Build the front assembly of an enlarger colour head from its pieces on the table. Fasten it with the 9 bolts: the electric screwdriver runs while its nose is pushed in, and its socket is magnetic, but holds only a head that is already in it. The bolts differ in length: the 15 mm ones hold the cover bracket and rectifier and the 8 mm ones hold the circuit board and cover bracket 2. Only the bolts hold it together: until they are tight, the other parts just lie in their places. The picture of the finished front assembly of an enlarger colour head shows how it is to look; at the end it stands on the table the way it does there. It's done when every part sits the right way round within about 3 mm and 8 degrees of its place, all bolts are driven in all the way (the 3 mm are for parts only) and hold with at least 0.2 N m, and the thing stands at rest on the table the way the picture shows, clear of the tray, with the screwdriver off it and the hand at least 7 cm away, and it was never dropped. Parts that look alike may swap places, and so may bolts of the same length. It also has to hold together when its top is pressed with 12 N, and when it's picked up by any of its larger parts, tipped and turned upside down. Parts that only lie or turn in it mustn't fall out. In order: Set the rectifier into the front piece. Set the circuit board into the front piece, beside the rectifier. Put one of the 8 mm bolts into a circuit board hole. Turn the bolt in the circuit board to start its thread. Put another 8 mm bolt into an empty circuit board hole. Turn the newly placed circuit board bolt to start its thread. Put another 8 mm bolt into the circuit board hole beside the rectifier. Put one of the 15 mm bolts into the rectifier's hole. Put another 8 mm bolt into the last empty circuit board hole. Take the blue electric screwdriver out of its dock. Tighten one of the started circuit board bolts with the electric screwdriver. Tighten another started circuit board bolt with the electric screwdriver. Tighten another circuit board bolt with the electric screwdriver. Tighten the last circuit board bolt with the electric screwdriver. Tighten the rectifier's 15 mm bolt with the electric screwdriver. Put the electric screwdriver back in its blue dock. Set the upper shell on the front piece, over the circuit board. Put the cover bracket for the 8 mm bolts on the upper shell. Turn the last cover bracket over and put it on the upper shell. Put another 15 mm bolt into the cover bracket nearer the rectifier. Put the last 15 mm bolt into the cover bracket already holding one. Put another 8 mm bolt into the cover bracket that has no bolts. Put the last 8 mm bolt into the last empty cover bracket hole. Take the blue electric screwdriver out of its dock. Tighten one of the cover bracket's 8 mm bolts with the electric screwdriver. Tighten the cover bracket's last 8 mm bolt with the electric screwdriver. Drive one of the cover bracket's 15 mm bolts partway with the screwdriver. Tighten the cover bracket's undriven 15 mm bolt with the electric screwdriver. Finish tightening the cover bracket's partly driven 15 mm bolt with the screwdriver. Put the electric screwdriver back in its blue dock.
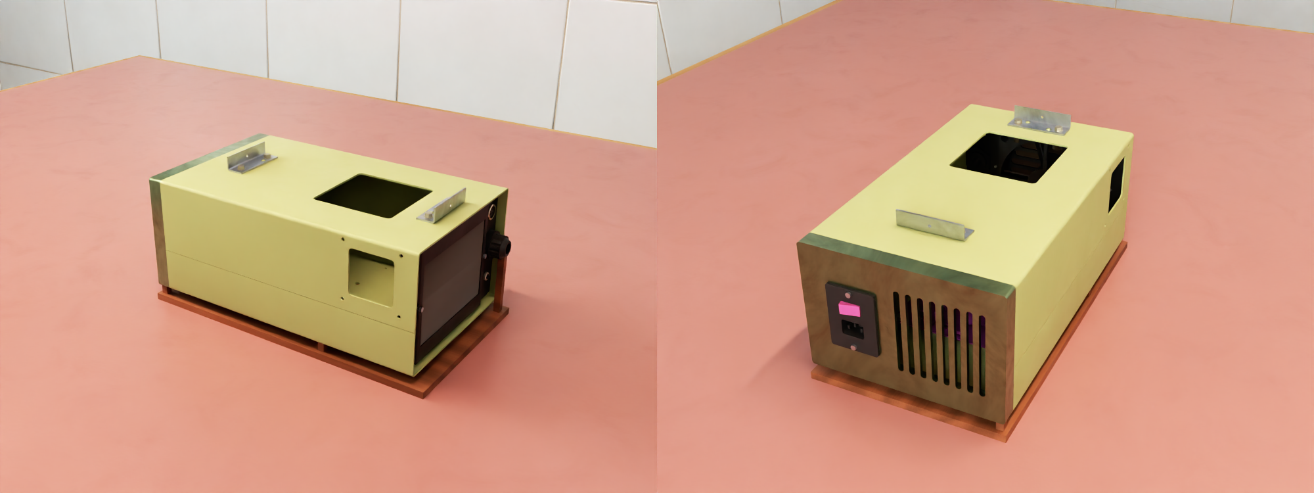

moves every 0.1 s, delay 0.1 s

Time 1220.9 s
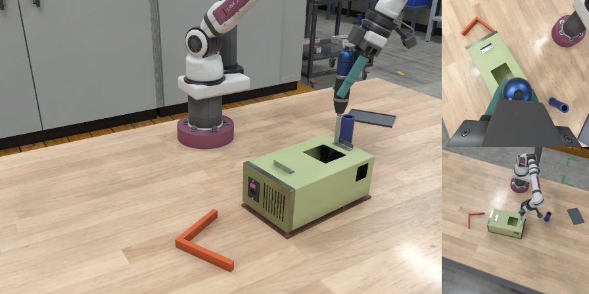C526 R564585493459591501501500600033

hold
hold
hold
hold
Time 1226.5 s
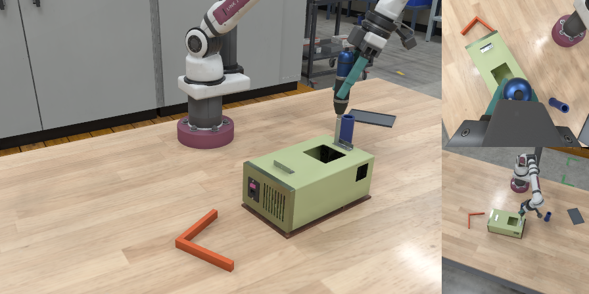C526 R564585493460591501501500600034

hold
hold
hold
hold
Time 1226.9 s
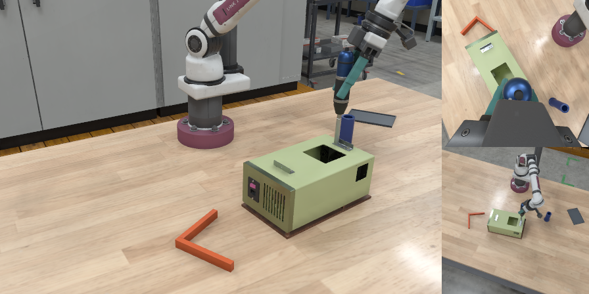C526 R564585493460591501501500600034

hold
hold
R500503500
hold
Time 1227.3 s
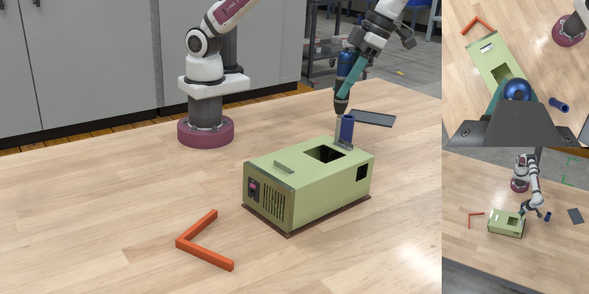C526 R564585493460591501501499600034

hold
hold
hold
hold
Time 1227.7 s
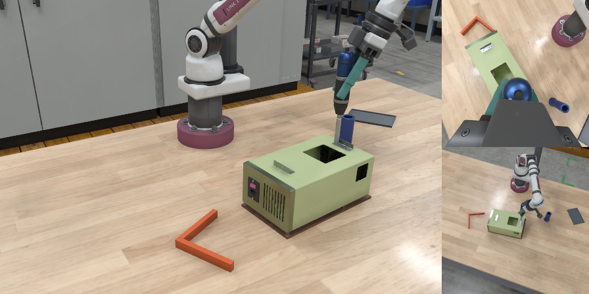C526 R564585493459591501501499600034

hold
hold
hold
hold
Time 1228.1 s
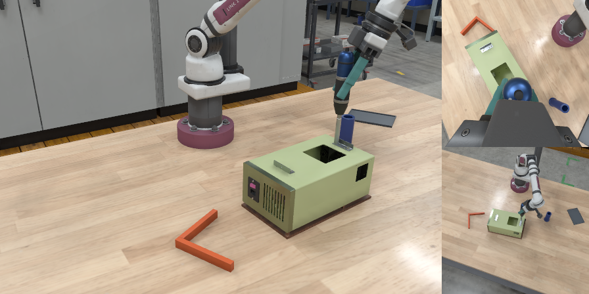C526 R564585493459591501501499600034

hold
hold
hold
hold
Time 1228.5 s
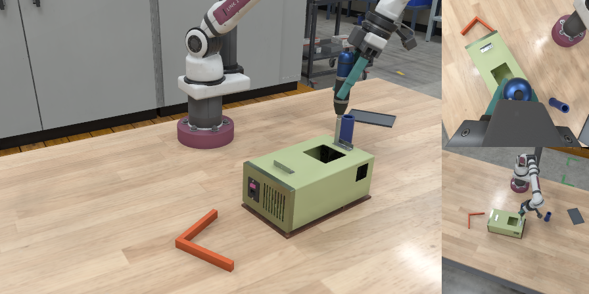C526 R564585493459591501501499600034

hold
hold
hold
hold
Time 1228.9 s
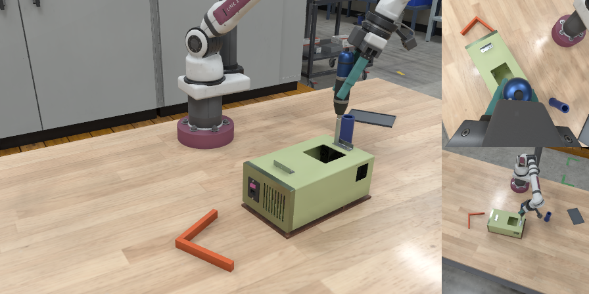C526 R564585493459591501501499600034

hold
hold
hold
hold
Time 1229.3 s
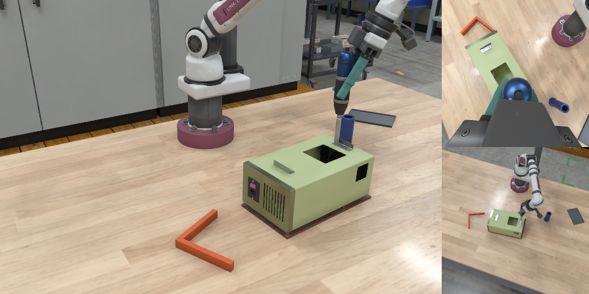C526 R564585493459591501501499600034

hold
hold
hold
hold
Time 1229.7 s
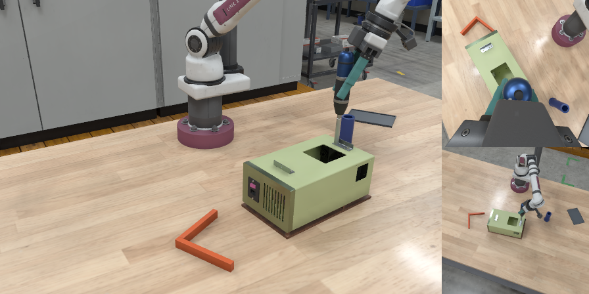C526 R564585493459591501501499600034

hold
hold
hold
hold
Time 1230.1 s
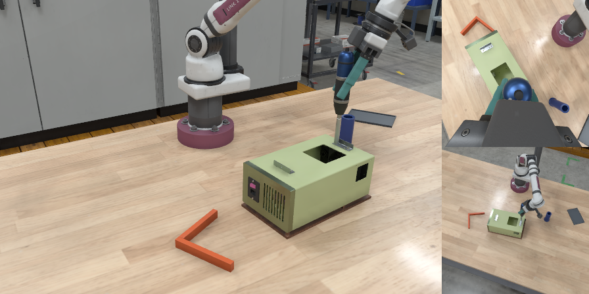C526 R564585493459591501501499600034

hold
hold
hold
hold
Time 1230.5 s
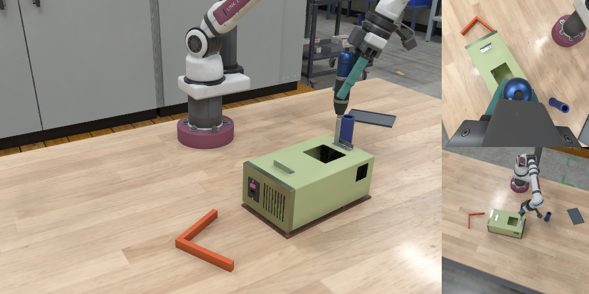C526 R564585493459591501501499600034

hold
hold
hold
hold
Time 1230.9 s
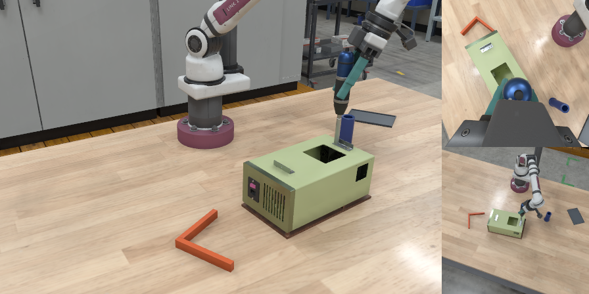C526 R564585493459591501501499600034

R499498501
R499492501
R501485499500497500500
R504479495501494500500
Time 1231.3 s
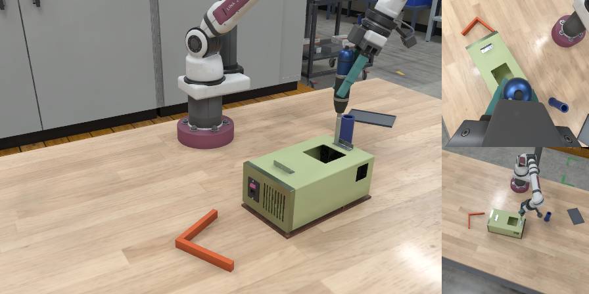C526 R564582493460591500499500600034

R506483491500489500500
R507490487500485501500
R508495485500482501500
R509497484500482500500
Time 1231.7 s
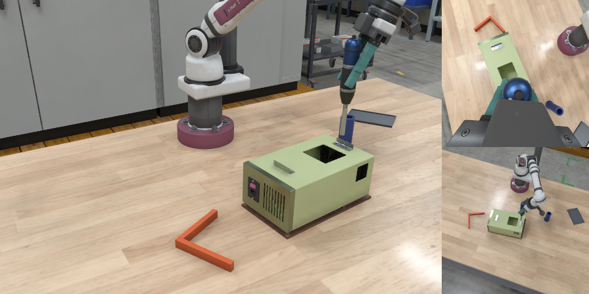C526 R567578488460591493480499598034

R507501488500486500500
R504505493500492500500
R502505497499496500500
hold
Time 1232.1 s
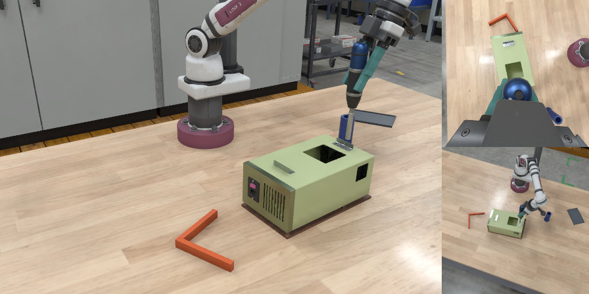C526 R569579485461591487467499594034

hold
hold
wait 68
R500501500
R501506501
